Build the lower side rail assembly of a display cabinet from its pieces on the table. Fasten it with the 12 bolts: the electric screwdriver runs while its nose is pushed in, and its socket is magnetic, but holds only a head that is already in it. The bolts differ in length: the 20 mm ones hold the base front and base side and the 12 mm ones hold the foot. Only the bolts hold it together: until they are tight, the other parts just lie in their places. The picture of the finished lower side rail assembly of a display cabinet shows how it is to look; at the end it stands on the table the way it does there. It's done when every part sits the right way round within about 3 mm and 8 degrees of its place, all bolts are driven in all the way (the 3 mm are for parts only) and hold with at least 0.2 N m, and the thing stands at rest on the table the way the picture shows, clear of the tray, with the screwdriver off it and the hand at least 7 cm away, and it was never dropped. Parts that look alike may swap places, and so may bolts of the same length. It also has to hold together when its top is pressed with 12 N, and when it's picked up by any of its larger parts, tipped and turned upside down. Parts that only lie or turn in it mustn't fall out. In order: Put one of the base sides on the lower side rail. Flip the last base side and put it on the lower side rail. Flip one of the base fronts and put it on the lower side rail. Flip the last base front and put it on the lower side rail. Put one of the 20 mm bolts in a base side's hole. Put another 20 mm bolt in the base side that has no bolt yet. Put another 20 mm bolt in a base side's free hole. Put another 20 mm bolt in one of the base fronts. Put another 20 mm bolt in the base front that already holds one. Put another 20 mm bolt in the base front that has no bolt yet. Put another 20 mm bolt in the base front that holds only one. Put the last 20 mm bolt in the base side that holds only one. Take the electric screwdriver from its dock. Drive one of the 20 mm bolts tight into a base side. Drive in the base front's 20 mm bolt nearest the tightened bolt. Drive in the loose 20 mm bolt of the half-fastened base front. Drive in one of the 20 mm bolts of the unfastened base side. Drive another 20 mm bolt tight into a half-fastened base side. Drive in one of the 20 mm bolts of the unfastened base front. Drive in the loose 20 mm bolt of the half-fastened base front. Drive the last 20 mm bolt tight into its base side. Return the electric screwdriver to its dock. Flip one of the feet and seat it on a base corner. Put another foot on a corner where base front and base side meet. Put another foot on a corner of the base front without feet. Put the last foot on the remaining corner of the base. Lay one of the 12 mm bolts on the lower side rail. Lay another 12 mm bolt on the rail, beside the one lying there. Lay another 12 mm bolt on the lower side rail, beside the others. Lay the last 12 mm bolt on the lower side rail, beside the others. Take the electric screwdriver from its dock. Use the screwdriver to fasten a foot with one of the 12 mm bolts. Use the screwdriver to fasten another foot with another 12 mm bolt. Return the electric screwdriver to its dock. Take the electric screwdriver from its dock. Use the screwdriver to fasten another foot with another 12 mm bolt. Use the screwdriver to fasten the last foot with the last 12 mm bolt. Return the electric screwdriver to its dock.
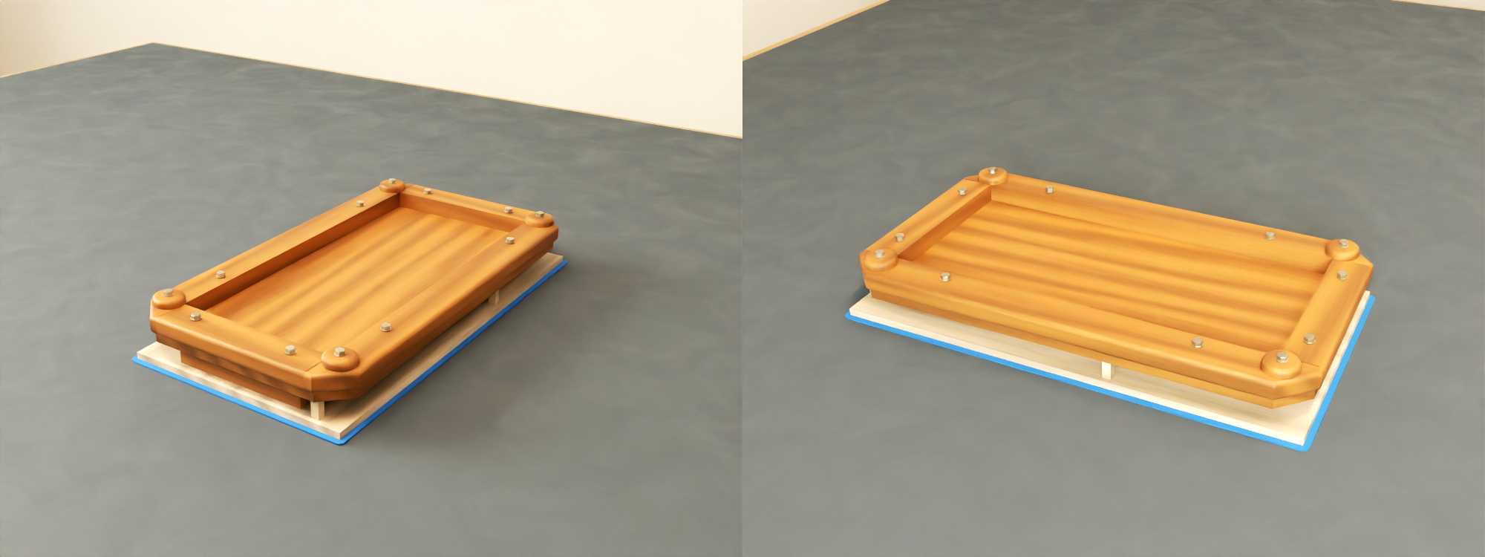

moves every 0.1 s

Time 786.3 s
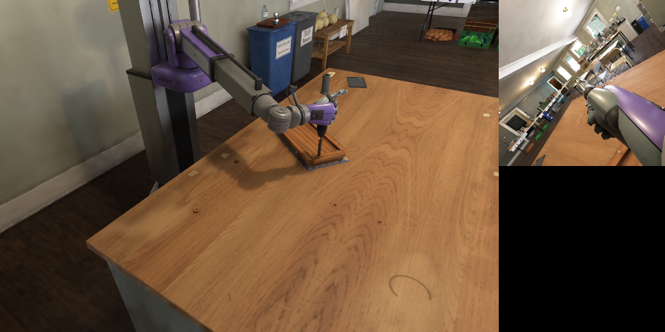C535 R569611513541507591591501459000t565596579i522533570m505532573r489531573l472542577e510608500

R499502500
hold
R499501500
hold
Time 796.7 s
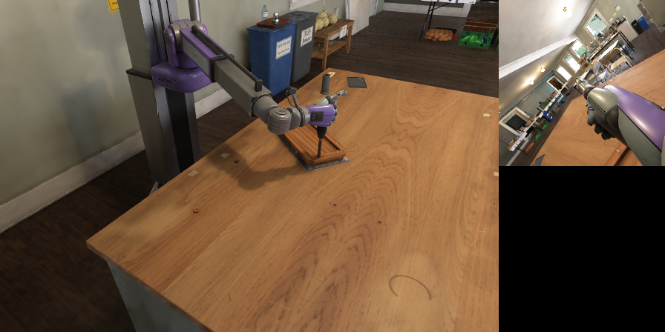C535 R569613513541507591591501459000t565595579i522533570m505531572r490531573l472542577e510609500

R500496500
R500487501
R509482504
R522480508502500499500
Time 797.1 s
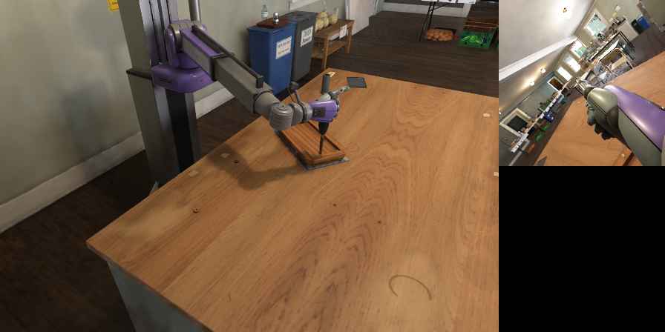C535 R571608514541506591591501459000t565596579i522533570m505531572r489531573l472542577e511606501

R534486511
R539492513502500500500
R532498511
R521503507
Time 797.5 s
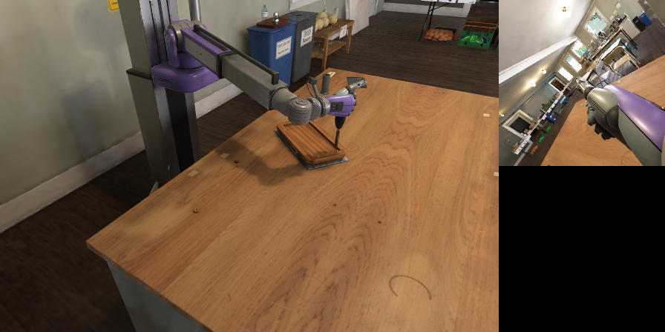C535 R584606518540503591591502459000t565596579i522533570m505531572r489531573l472542577e524604504

R509504503
hold
hold
hold
hold
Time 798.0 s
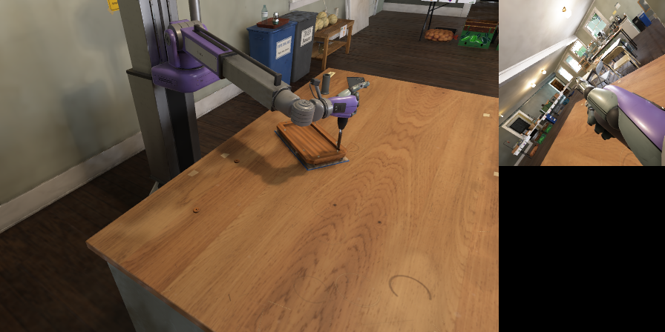C535 R587607519541503591591502459000t565596579i522533570m505531572r489531573l472542577e526605505

hold
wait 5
R499502499
R499505498
R498506498
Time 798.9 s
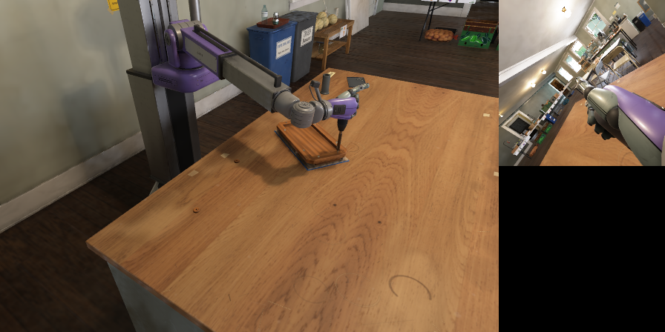C535 R587609518541503591591502459000t565596579i522533570m505531572r489531573l472542577e526607504

R498505499
R499505500
R500504500
hold
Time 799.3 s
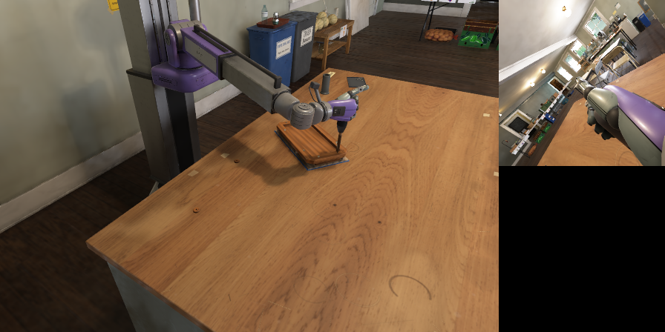C535 R587610518541504591591502459000t565595579i522533570m505531572r490531573l472542577e526608504

R499502500
hold
hold
R500501501
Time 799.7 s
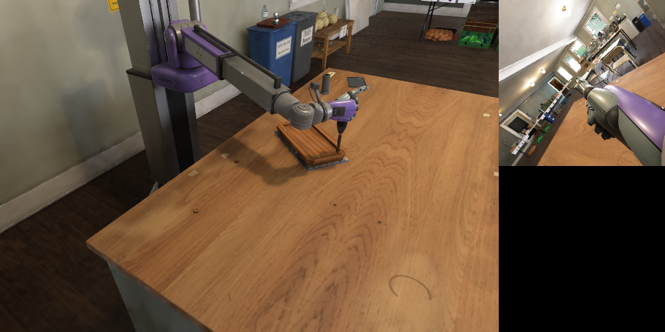C535 R587610518541504591591502459000t565595579i522533569m505531572r490531573l472542577e526608504

hold
R500502500
hold
R499501500
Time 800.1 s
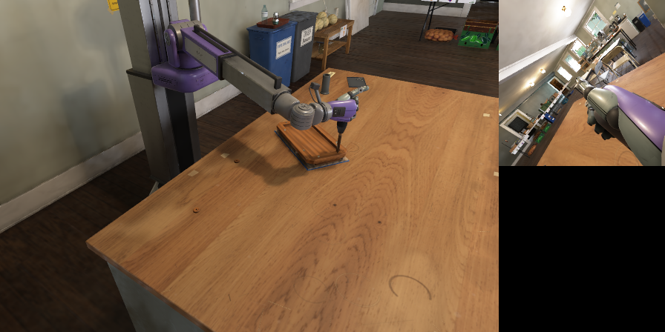C535 R587611518541504591591502459000t565595579i522533569m505531572r490531573l472542577e526608504

R499501501
hold
hold
hold
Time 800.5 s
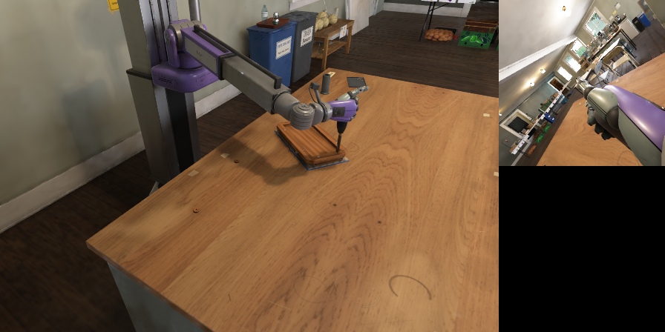C535 R587611518541505591591502459000t565595579i522533569m505531572r490531573l472542577e526608504

R500502501
hold
R499501501
hold
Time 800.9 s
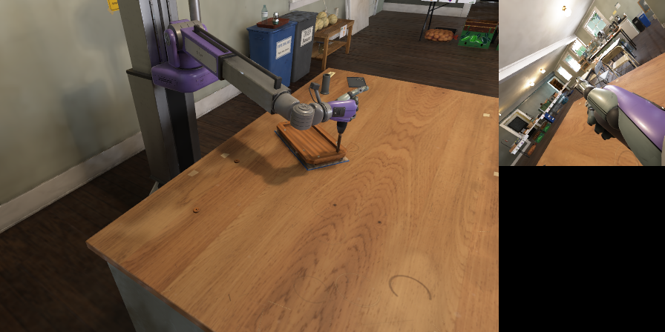C535 R587611518541505591591502459000t565595579i522533569m505531572r490531573l472542577e526608504

R499501501
hold
R500501501
R500501501
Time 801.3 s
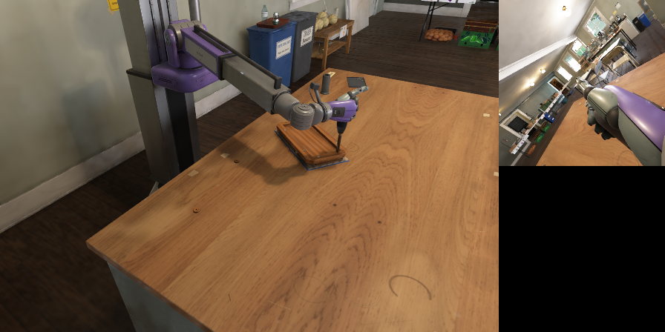C535 R587611518541505591591502459000t565595579i522533570m505531572r490531573l472542577e526608504

R500502501
hold
hold
hold
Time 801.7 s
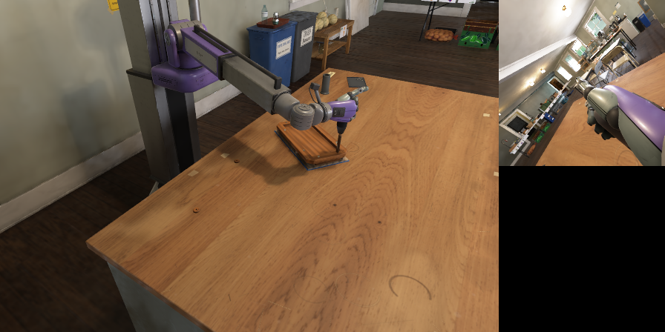C535 R587611518541505591591502459000t565595579i522533570m505531572r490531573l472542577e526608504

hold
hold
hold
R499502501
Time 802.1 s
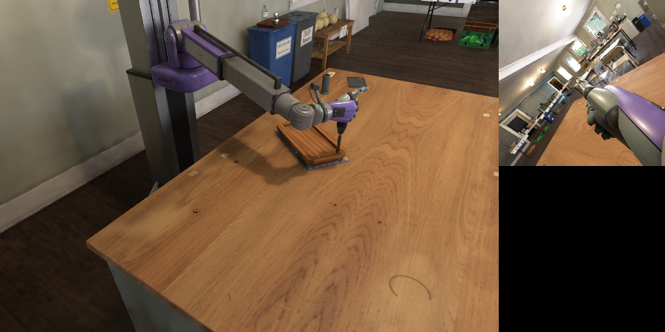C535 R587611518541505591591502459000t565595579i522533570m505531572r490531573l472542577e526608504

hold
hold
hold
hold
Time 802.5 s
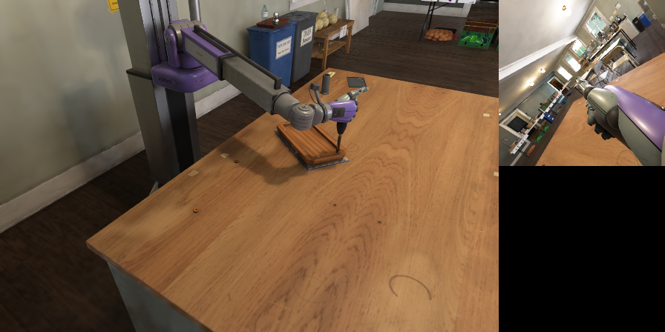C535 R587612518541505591591502459000t565595579i522533570m505531572r490531573l472542577e526609504

hold
hold
hold
R499502500
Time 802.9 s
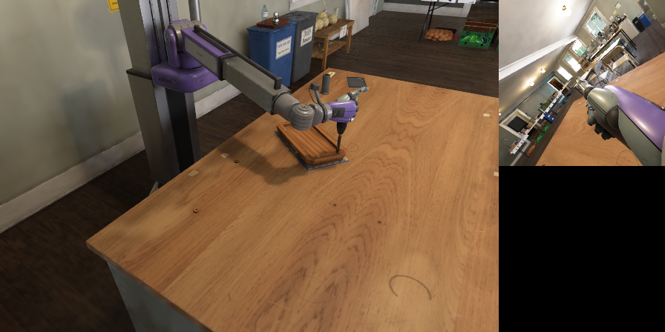C535 R587612518541505591591502459000t565595579i522533570m505531572r490531573l472542577e526609504

hold
hold
R500501501
hold
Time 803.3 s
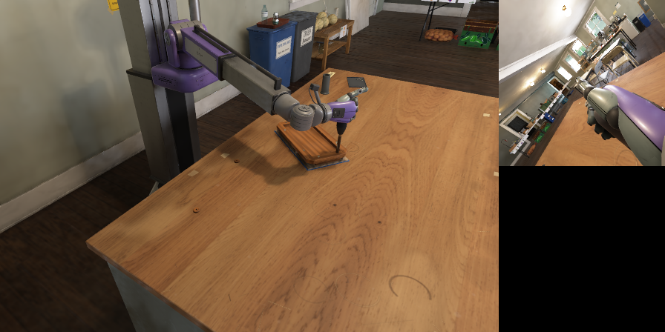C535 R587612518541505591591502459000t565595579i522533570m505531572r490531573l472542577e526609504

hold
hold
hold
R499502500i500500495m500501493
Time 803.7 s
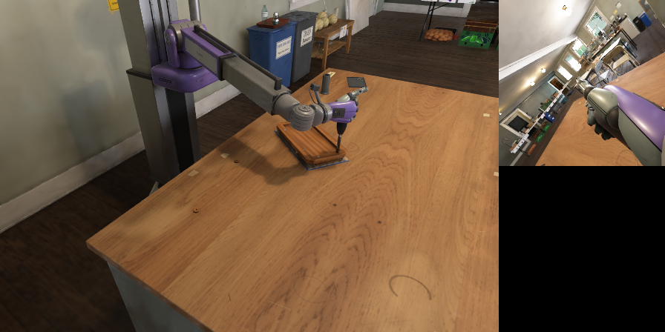C535 R587612518541505591591502459000t565595579i522532569m505531572r490531573l472542577e526609504

hold
hold
hold
hold
hold
hold
hold
hold
hold
R500502500
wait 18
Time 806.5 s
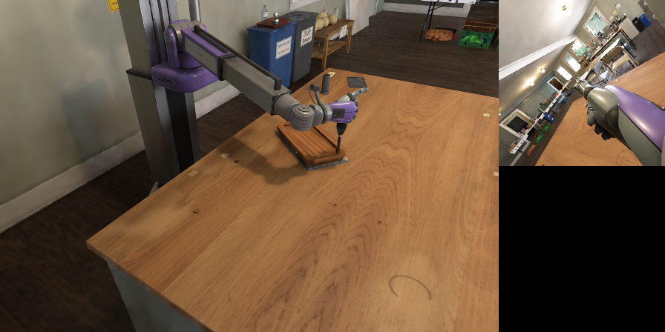C535 R587612518541505591591502459000t566595579i522532569m505531572r490531573l472542577e526609504

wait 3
R499500501
R499493501
R500486503
R501482513
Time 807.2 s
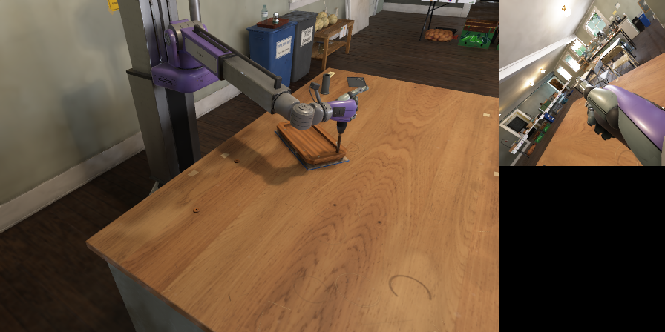C535 R587611518541505591591502459000t565595579i522532569m505531572r489531573l472542577e526607505

R502480526501500499500
R504487535
R505494536
R504502526
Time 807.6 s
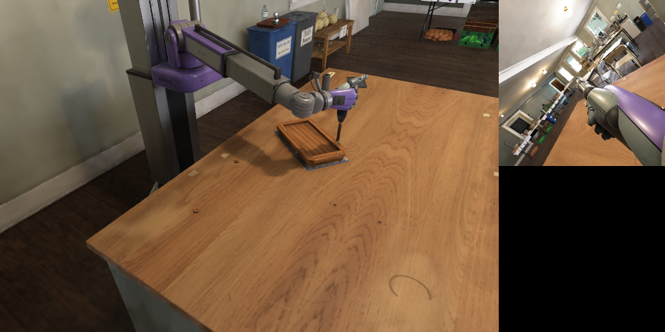C535 R589605531541503591591502459000t565595579i522532569m505531572r489531573l472542577e527604516

R501505516
R500504506
hold
hold
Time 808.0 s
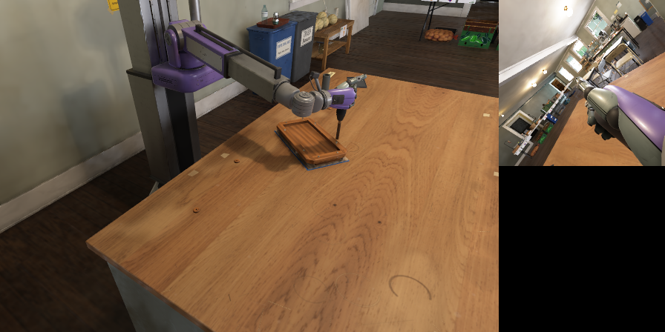C535 R589607535541503591591501459000t565595579i522532569m505531572r489531573l472542577e527605520

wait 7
R499499500
R498502497
R497505495
R497506495
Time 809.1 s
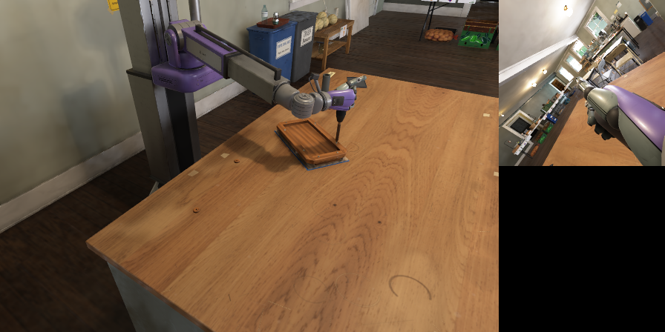C535 R589608533541503591591502459000t565595579i522532569m505531572r489531573l472542577e527607519

R498505498
R499505500
hold
hold
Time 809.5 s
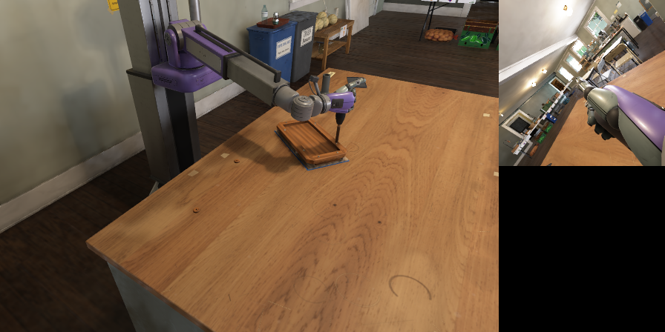C535 R589610533541503591591501459000t566595579i522532569m505531572r490531573l472542577e527608518

R499502500
hold
hold
hold
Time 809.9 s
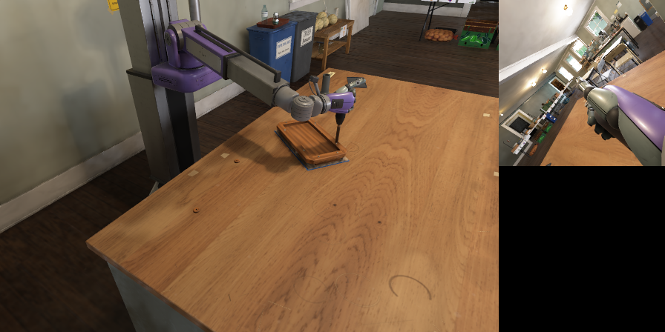C535 R589610533541504591591501459000t566595579i522532569m505531572r490531573l472542577e527608518

hold
hold
R499502500
hold
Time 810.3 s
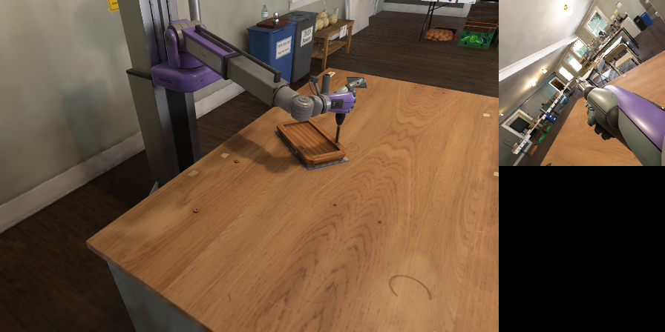C535 R589610533541504591591501459000t566595579i522532569m505531572r490531573l472542577e527608518

R500501501
R500501501
R500502501
hold
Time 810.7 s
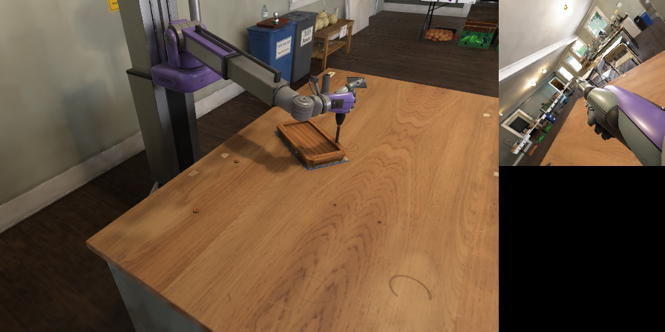C535 R589611533541504591591501459000t566595579i522532569m505531572r490531573l472542577e527608518

hold
R499501501
hold
R500502501
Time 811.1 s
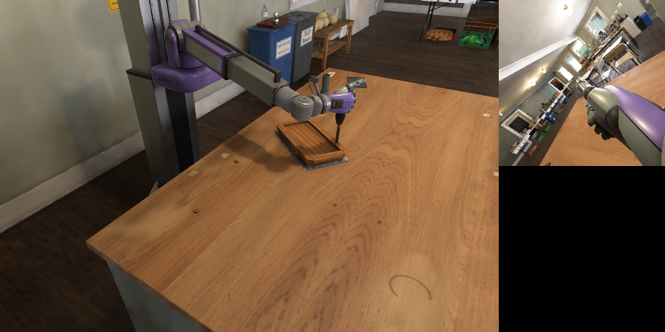C535 R589611533541504591591501459000t566595579i522532569m505531572r490531573l472542577e527608518

R500502501
hold
R499501501501500499500
R500501501
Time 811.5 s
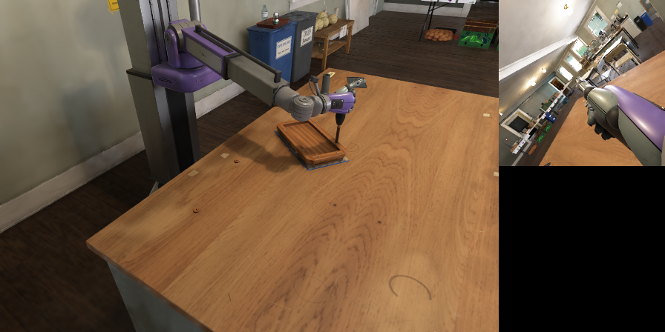C535 R589611534541504591591501459000t566595579i522532569m505531572r490531573l472542577e527608518

R500502501
hold
hold
hold
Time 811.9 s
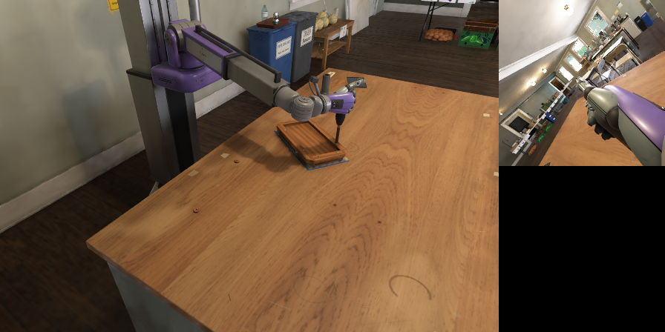C535 R589611534541504591591501459000t566595579i522532569m505531572r490531573l472542577e527609519

hold
hold
R499502500
hold
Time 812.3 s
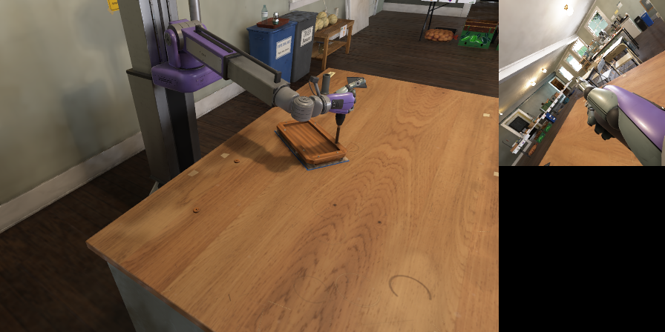C535 R589611534541504591591501459000t566595579i522532569m505531572r490531573l472542577e527609519

hold
hold
R500502501
hold
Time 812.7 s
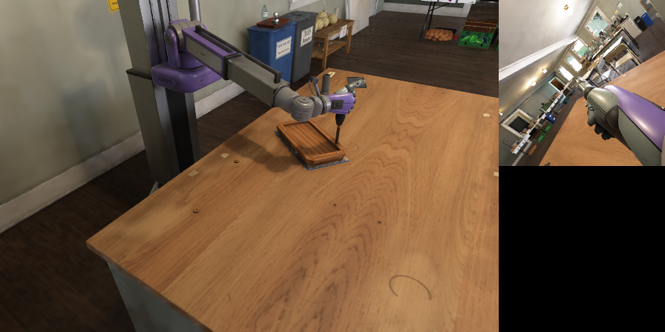C535 R589611534541504591591501459000t566595579i522532569m505531572r490531573l472542577e527609519

hold
hold
hold
R499502500
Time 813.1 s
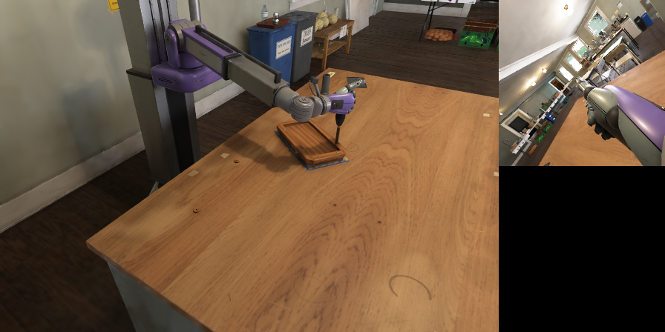C535 R589612534541504591591501459000t566595579i522532569m505531572r490531573l472542577e527609519

hold
hold
hold
R500502501
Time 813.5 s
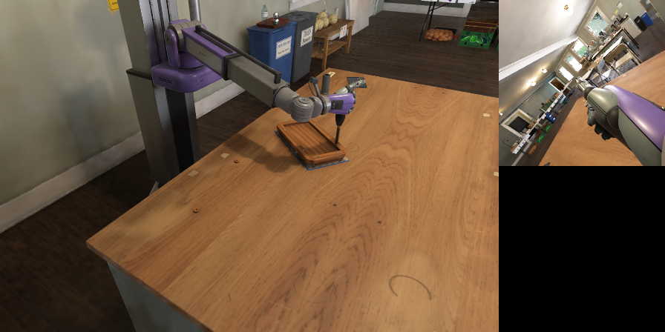C535 R589612534541504591591501459000t566595579i522532569m505531572r490531573l472542577e527609519

hold
R499502500501500500500i500501494
R499502500r500500494
hold
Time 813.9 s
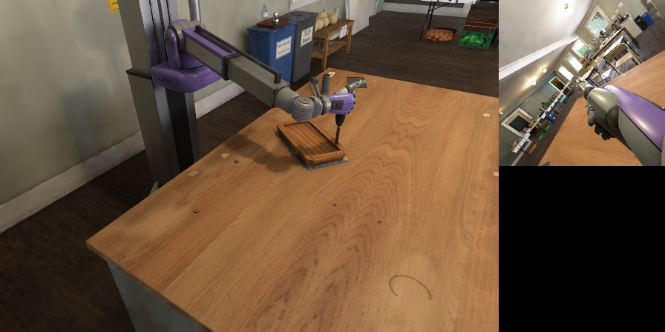C535 R589612534540505591591501459000t566595579i522532569m505531572r490531573l472542577e527609518

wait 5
R500503500
hold
R499502500
hold
hold
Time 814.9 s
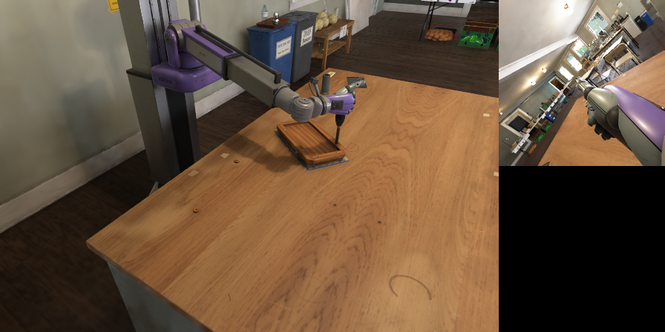C535 R589612534541505591591501459000t566595579i522532569m505531572r490530573l472542577e527609518

hold
hold
hold
hold
hold
R500503501
hold
R500502500
Ri500500494
R499502500
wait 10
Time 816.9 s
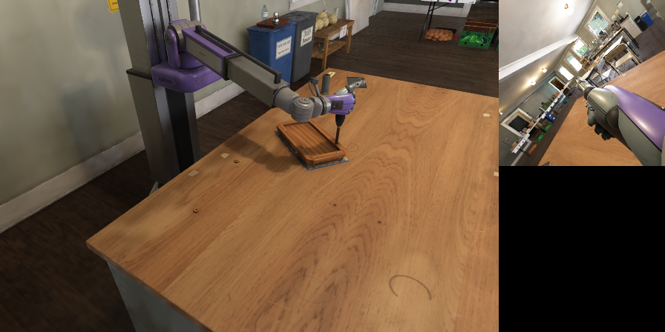C535 R589612534541505591591501459000t566595579i522532569m505531572r490530573l472542577e527609519

R500495500
R499487501
R496483512
R490481528
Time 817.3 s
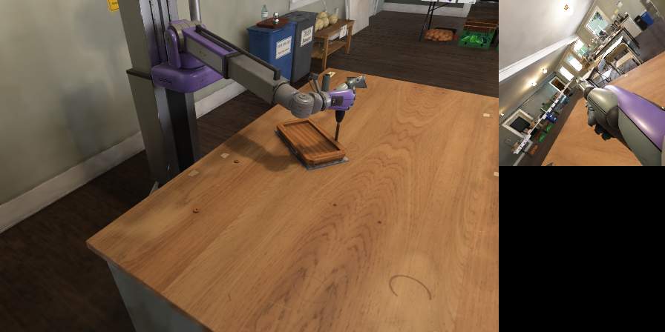C535 R589609535541504591591501459000t566595579i522532569m505531571r490530573l472542577e527606520

R485487542
R483493549
R482498551
R482498552
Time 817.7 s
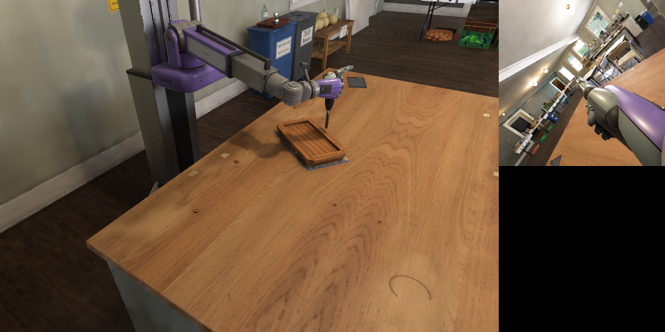C535 R582606556541503591591501459000t566595579i522532568m505531571r490530573l472542577e520604538

R483498550
R485498545
R488502533
R492506520
